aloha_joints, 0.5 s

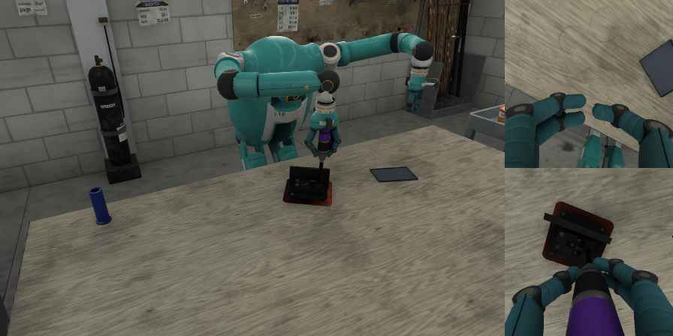R joints 105 48 -69 80 95 -95 -23, 557 -108 166, -6 3 -100, 20 98 2, 19, tips 0 -19 145, 12 13 145, -12 20 145. L joints 68 98 -40 109 -80 91 -28, 435 406 183, 0 0 -100, 50 -87 0, 7, tips 0 13 130, 12 -11 131, -12 -12 131. Torso joints 420. Base. Camera 1411 -722 664, -81 35 -47, 41 91 -3
[1.181, 1.706, -0.690, 1.903, -1.394, 1.590, -0.482, 0.06, 0.000, 0.013, 0.130, 0.012, -0.011, 0.131, -0.012, -0.012, 0.131, 1.840, 0.832, -1.206, 1.395, 1.664, -1.650, -0.394, 0.15, 0.000, -0.019, 0.145, 0.012, 0.013, 0.145, -0.012, 0.020, 0.145, 0.420, 0.000, 0.000, 0.000]

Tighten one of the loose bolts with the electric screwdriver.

[1.183, 1.704, -0.690, 1.901, -1.395, 1.592, -0.482, 0.06, 0.000, 0.012, 0.130, 0.012, -0.012, 0.131, -0.012, -0.012, 0.131, 1.829, 0.833, -1.210, 1.400, 1.652, -1.636, -0.393, 0.04, 0.000, 0.008, 0.132, 0.012, -0.001, 0.139, -0.012, -0.007, 0.131, 0.420, 0.000, 0.000, 0.000]
